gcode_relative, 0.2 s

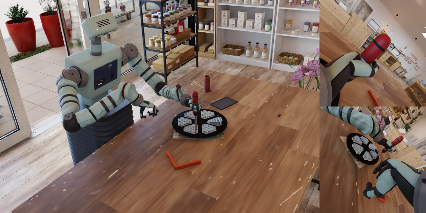R 503 -100 169, 0 0 -100, 64 77 0, 18, tips 14 18 91, 14 60 92, 5 36 62. L 682 33 193, 42 -91 -3, -90 -42 8, 0, tips 29 -53 86, 16 -30 59, 5 -30 58. Base. Camera 1436 -1172 1007, -55 68 -48, 80 59 -7

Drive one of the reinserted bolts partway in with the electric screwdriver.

T1 G91 G1 X0.0 Y0.0 Z0.0 A0.0 B0.0 C0.0 S18.2
T2 G91 G1 X-0.7 Y-0.2 Z-0.2
